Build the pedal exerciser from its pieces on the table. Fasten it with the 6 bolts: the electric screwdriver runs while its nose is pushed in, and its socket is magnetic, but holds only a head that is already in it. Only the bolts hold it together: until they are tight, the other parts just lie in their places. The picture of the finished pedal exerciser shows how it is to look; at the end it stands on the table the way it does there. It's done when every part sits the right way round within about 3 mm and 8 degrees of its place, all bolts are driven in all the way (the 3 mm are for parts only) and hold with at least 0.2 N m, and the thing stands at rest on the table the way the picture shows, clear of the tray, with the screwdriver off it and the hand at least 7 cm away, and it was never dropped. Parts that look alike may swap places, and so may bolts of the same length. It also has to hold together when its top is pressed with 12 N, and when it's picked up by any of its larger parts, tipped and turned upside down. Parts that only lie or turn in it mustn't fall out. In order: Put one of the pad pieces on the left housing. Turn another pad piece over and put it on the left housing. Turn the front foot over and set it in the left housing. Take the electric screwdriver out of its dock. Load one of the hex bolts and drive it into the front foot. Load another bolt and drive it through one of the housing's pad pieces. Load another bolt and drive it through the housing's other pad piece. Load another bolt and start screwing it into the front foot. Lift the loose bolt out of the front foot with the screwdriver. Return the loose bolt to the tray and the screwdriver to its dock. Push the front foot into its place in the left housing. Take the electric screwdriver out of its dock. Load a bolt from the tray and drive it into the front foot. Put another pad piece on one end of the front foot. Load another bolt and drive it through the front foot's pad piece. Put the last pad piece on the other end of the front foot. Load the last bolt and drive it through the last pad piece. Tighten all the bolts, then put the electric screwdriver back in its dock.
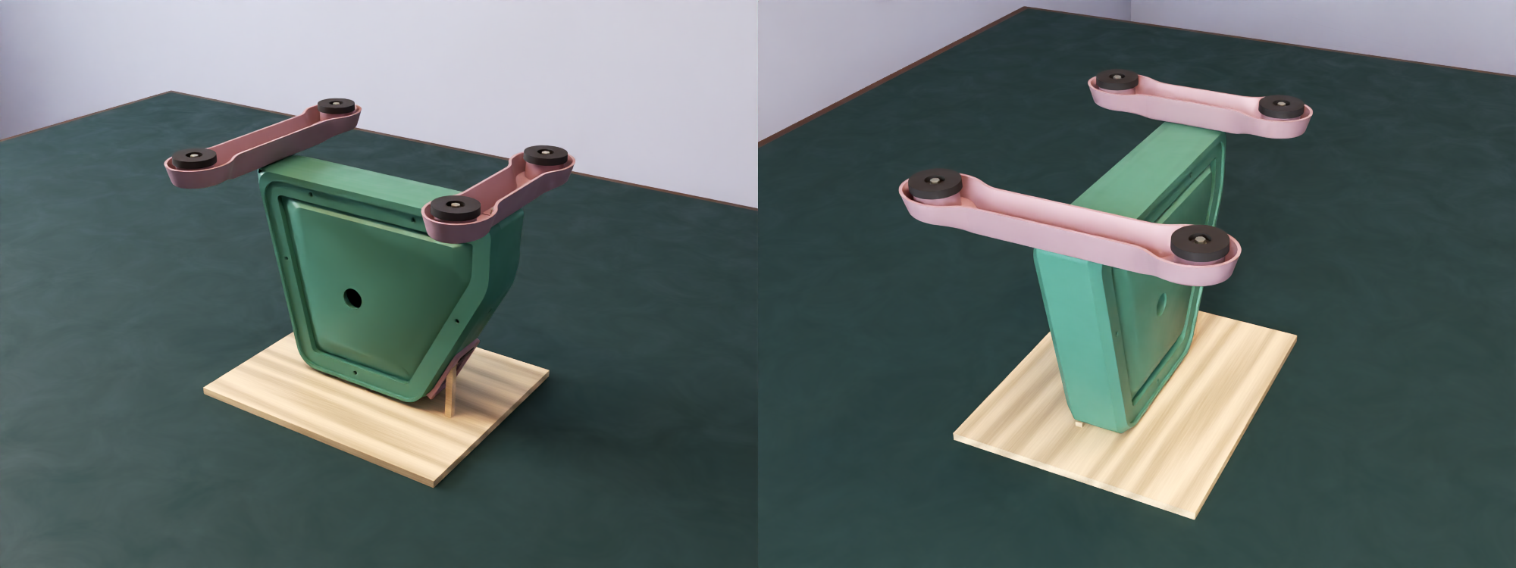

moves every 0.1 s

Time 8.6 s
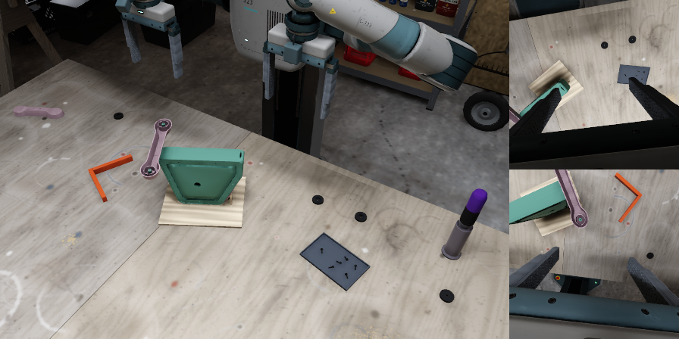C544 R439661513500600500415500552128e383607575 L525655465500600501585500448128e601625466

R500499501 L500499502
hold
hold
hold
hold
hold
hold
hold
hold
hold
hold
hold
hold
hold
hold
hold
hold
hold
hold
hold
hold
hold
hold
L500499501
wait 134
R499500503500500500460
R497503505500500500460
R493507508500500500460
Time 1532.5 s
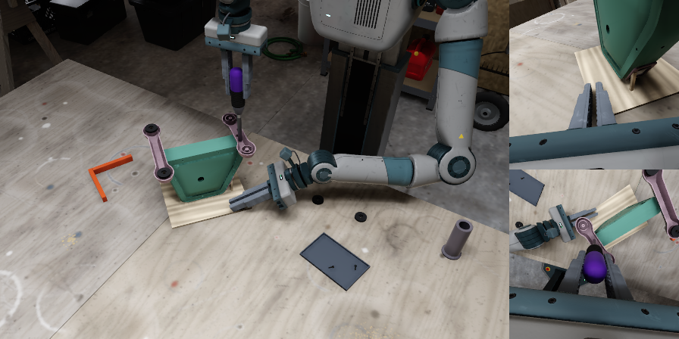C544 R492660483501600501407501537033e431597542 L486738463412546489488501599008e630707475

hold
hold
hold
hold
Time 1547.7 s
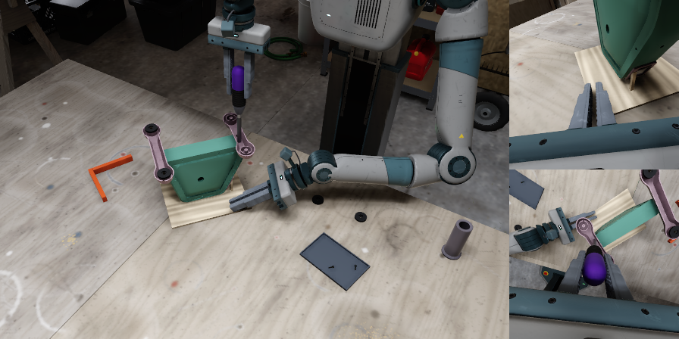C544 R493660483498600497407500537033e430597542 L486738463412546489488500599008e630707475

hold
hold
hold
hold
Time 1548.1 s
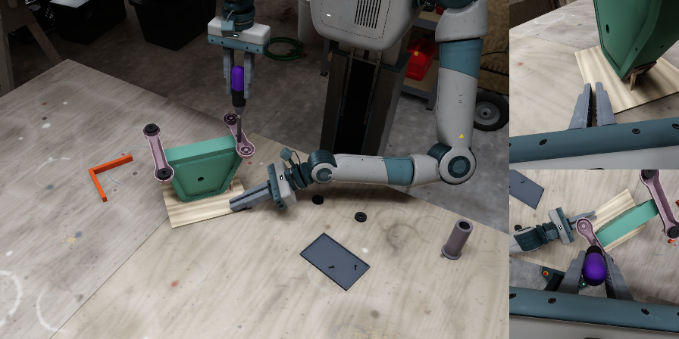C544 R493660483499600497407500537033e430597542 L486738463412546489488501599008e630707475

hold
hold
hold
hold
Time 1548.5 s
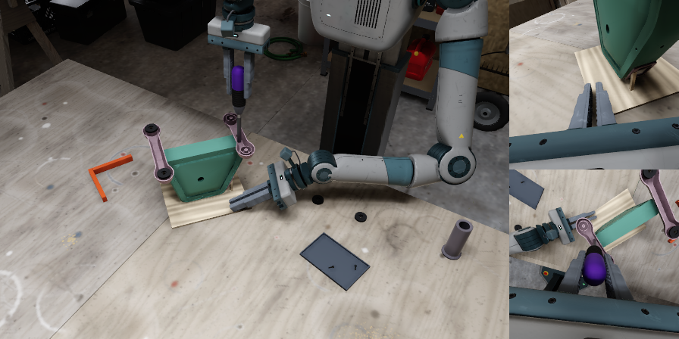C544 R493660483499600497407500537033e430597542 L486738463412546489488501599008e630707475

hold
R498499500
hold
hold
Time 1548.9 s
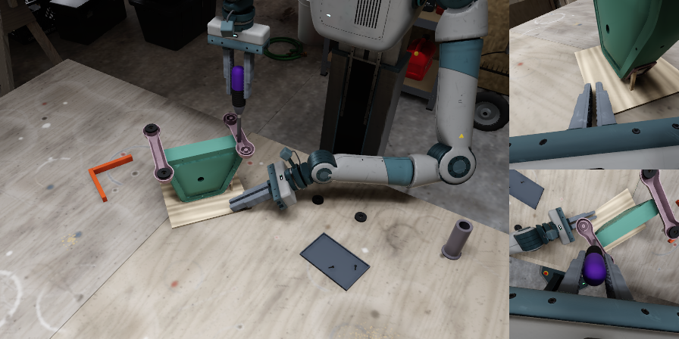C544 R493660483499600497407500537033e430597542 L486738463412546489488501599008e630707475

hold
hold
hold
hold
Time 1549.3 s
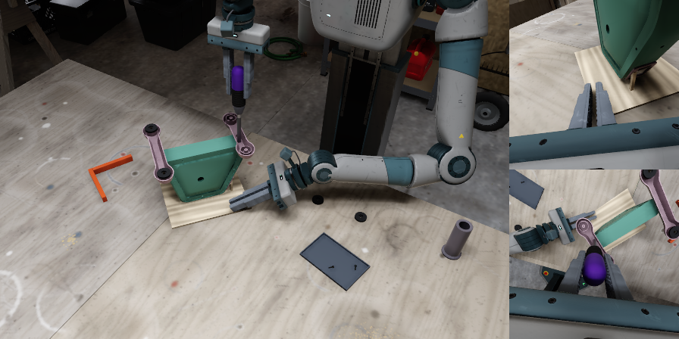C544 R492660483499600497407500537033e430597542 L486738463412546489488501599008e630707475

hold
hold
hold
hold
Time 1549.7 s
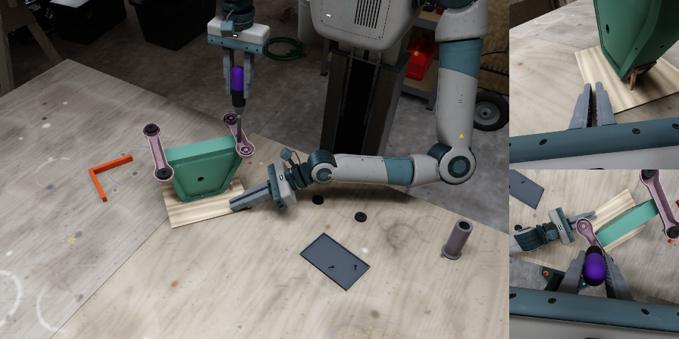C544 R493660483499600497407500537033e430597542 L486738463412546489488501599008e630707475

R499499500503500500500
R501499500503500503500
R502500500503500506500
R505500500503500506500
